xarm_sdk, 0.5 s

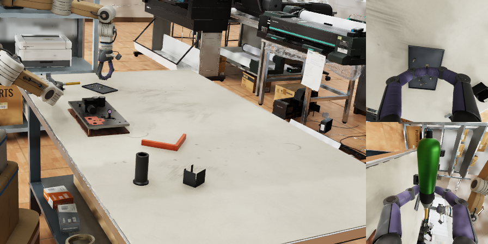R 307 115 850, -27 95 -15, -8 13 99, 27, tips 0 -22 146, 0 22 146. L 501 402 814, 0 1 -100, -50 -86 -1, 0, tips 0 7 130, 0 -6 130. Base. Camera 806 -1965 1457, 3 94 -33, 100 0 8
right.set_servo_cartesian([307.3, 115.0, 849.7, 98.6, 2.3, -163.6])
right.set_gripper_position(181)
right.move_thumb(0.0, -21.7, 145.5)
right.move_index(0.0, 21.7, 145.9)
left.set_servo_cartesian([500.7, 401.9, 814.0, -179.5, 0.1, -30.2])
left.set_gripper_position(0)
left.move_thumb(0.0, 7.2, 129.6)
left.move_index(0.0, -6.2, 130.3)
base.move(0.0, 0.0, 0.0)

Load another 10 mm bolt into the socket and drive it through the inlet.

right.set_servo_cartesian([307.7, 114.4, 850.3, 98.6, 2.3, -163.7])
right.set_gripper_position(80)
right.move_thumb(0.0, 7.2, 131.5)
right.move_index(0.0, -17.8, 124.4)
left.set_servo_cartesian([493.3, 342.9, 871.6, -179.9, 0.2, -70.1])
left.move_thumb(0.0, 4.9, 128.3)
left.move_index(0.0, -0.5, 127.2)
base.move(0.0, 0.1, 0.0)
